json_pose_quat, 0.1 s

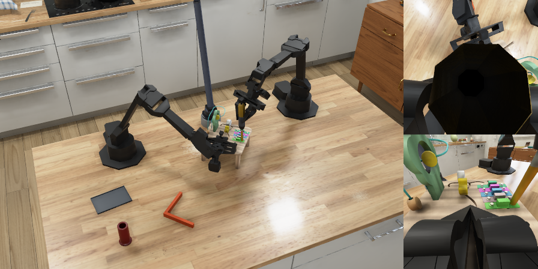R 267 -44 108, -67 63 -39, 68 73 2, 0. L 304 10 229, 13 -42 -90, -94 -33 1, 28. Camera 1589 -671 1310, -73 28 -63, 37 93 -1
{"right": {"position": [0.267, -0.044, 0.108], "rotation": [0.511, -0.297, -0.778, -0.211], "gripper": 0.000}, "left": {"position": [0.304, 0.010, 0.229], "rotation": [0.135, 0.796, -0.563, 0.179], "gripper": 0.028}}

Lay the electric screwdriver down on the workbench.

{"left": {"position": [0.305, 0.009, 0.240], "rotation": [0.136, 0.795, -0.563, 0.181], "gripper": 0.023}}
